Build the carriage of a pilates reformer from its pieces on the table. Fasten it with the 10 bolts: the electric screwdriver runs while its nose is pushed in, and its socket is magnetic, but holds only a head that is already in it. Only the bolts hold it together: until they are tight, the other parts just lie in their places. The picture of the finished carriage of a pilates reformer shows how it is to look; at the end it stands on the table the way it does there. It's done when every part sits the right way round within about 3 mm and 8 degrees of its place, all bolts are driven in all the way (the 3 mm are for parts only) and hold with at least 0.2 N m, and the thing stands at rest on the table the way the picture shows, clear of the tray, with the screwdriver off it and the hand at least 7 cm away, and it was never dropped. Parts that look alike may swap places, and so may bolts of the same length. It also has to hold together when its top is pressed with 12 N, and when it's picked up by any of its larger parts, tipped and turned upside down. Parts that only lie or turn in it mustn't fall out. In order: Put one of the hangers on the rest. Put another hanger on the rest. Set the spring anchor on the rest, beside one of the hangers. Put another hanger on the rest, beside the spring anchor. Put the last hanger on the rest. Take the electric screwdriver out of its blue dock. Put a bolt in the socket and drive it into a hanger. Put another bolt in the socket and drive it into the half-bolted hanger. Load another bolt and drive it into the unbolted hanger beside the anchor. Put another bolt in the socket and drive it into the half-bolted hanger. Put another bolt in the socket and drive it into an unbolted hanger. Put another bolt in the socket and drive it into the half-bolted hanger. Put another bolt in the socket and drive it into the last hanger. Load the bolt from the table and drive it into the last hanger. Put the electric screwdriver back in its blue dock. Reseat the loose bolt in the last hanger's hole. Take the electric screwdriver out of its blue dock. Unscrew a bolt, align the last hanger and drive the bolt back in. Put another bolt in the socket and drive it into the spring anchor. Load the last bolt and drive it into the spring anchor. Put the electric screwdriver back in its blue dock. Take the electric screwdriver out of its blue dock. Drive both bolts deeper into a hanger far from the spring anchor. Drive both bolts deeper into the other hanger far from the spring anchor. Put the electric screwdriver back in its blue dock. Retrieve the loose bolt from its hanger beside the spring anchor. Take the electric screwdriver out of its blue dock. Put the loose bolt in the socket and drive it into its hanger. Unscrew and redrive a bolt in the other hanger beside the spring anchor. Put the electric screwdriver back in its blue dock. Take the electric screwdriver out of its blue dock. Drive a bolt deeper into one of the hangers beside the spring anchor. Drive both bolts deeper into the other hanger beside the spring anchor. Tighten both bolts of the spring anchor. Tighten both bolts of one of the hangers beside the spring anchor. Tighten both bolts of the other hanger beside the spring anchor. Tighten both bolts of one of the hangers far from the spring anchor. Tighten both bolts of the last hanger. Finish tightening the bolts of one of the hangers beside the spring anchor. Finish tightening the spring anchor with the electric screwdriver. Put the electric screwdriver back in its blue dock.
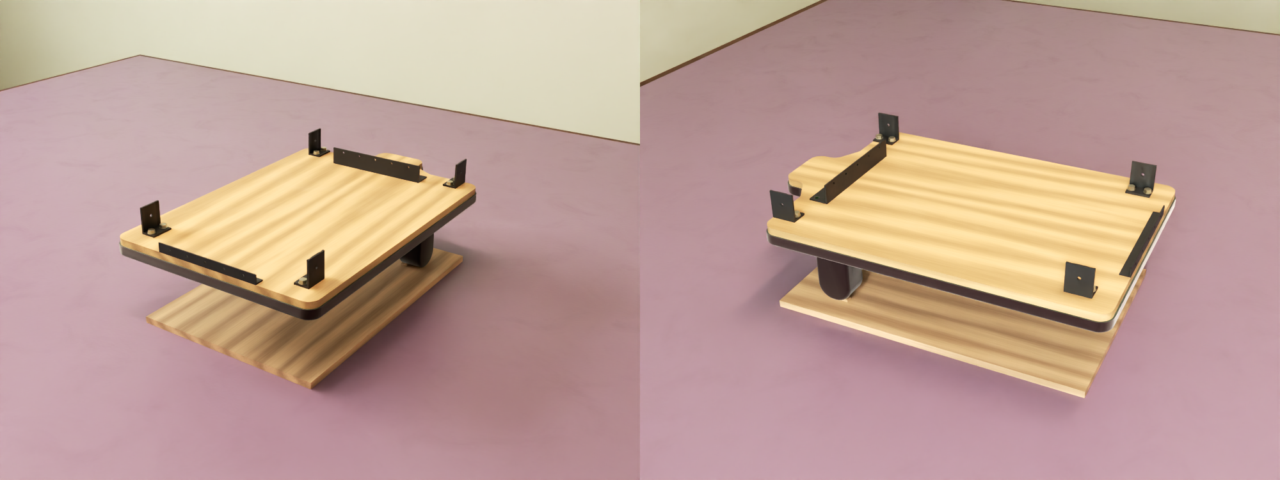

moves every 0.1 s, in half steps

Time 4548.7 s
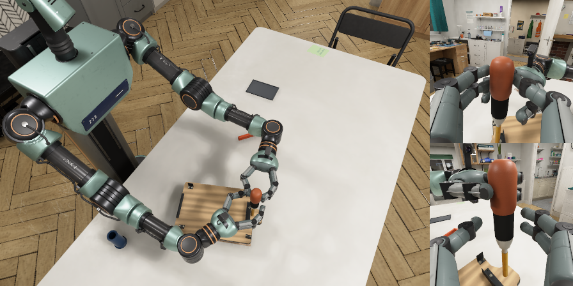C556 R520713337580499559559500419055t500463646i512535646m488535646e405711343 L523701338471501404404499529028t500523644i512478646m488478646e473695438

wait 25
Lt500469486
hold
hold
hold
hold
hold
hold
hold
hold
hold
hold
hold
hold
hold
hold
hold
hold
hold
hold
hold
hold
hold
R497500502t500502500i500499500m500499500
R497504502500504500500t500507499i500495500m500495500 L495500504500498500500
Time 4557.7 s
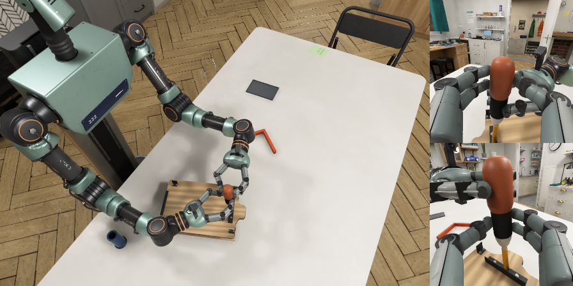C556 R500721343589500545545500411023t500481645i512520646m488521647e379732357 L501708345474501403403500526028t500523645i512479646m488478646e450721445

R471498511m500472487 L474496512m500528487
R473498510 L477496509
R478498507t500531484 L480496507
R485498503 L486496505
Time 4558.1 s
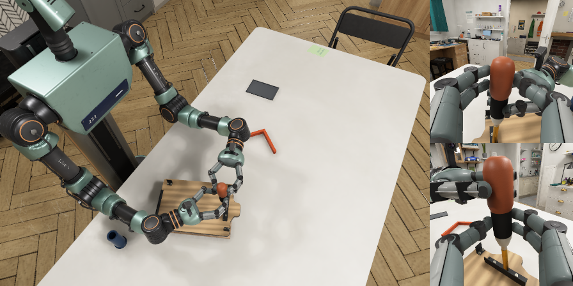C556 R495721345589500545545500411023t500481645i512520646m488521647e375734358 L497708347474501403403500526028t500523645i512479646m488478646e446724446

R490498503
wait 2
L497496502
R493498500
hold
R497498500 L501496502
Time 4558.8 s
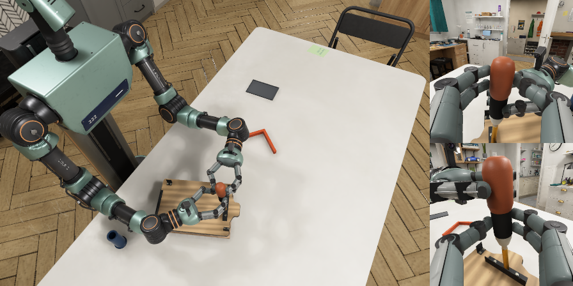C556 R495721345589500545545500411023t500481645i512520646m488521647e374734358 L496708347474501403403500526028t500523645i512479646m488478646e446724446

R500496500 L506494501
R503490500 L508490501
R504484499t500524489i500479492m500478491 L507482502
R502476499t500509497i500492498m500492498 L504474502
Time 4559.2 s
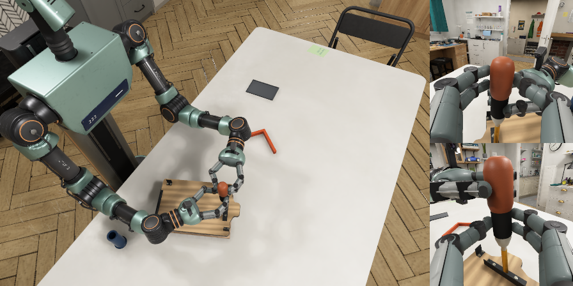C556 R496719345589500545545500411023t500481645i512520647m488521646e376733358 L498706347474501403403500526028t500523645i512479646m488478646e448723446

R500468500t500499500i500501500m500501500 L501466502
R500470500t500498500i500502500m500502500 L500468503
R501476502t500498500i500503500m500504500 L498474501
Rt500497500i500504500m500504500 L498486501
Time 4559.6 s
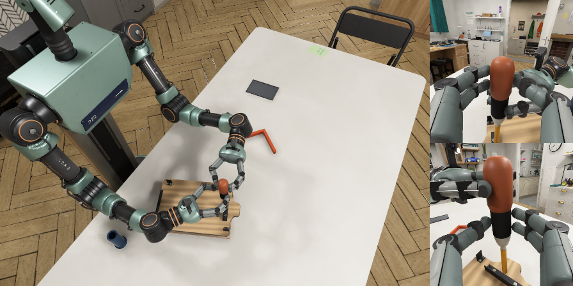C556 R496714344589500545545500411029t500477645i512523647m488524647e377733357 L498701347474501403403499526028t500523645i512479646m488478646e449722445

R498494501t500488500i500511500m500510500
Rt500487500
Rt500491500 Lm500527488
Rt500497500
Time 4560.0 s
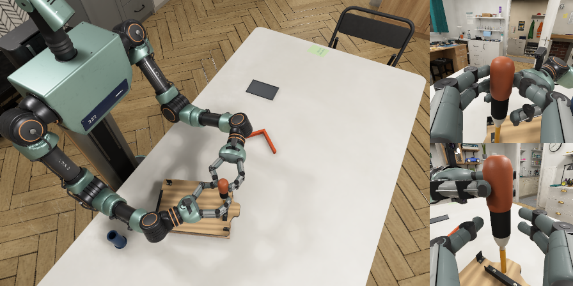C556 R496714344589500545545500411051t500465645i512533647m488533647e377733357 L498701347474501403403499526028t500523645i512479646m488478646e449722445

hold
hold
hold
hold
hold
hold
hold
hold
hold
hold
hold
hold
hold
hold
hold
hold
hold
hold
hold
hold
hold
hold
hold
hold
hold
hold
hold
hold
hold
hold
hold
hold
hold
hold
hold
hold
hold
hold
hold
hold
hold
hold
hold
Lt500469485
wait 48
Rt500499500i500502500m500502500
R499496498500494500500t500498500i500503500m500503500 L497494500
R500494493500488500500 L496490495
R501492477499478498500t500498500 L497490482498504501500
